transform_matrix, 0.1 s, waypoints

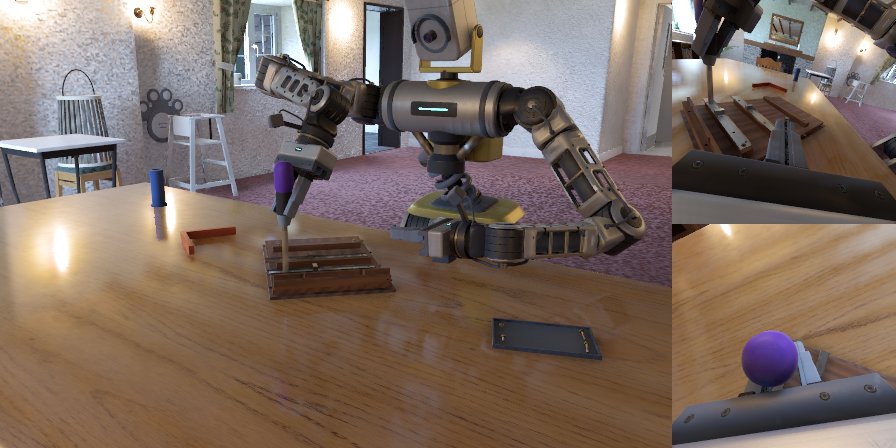R 572 -47 911, 52 -10 -85, -19 -98 -1, 29. L 400 89 850, 1 -100 -9, -100 -1 0, 2. Base. Camera 1312 636 1151, -77 -59 -26, -61 79 0
right matrix: 0.834 -0.193 0.518 0.572 -0.168 -0.981 -0.095 -0.047 0.526 -0.008 -0.850 0.911; gripper: 0.029
left matrix: -0.001 -1.000 0.006 0.400 -0.086 -0.006 -0.996 0.089 0.996 -0.001 -0.086 0.850; gripper: 0.002
base: 0.000 0.000 0.000

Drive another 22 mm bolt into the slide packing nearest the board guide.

right matrix: 0.838 -0.194 0.509 0.572 -0.165 -0.981 -0.101 -0.047 0.519 0.001 -0.855 0.916; gripper: 0.000
left matrix: 0.000 -1.000 0.006 0.400 -0.087 -0.006 -0.996 0.089 0.996 0.000 -0.087 0.850; gripper: 0.000
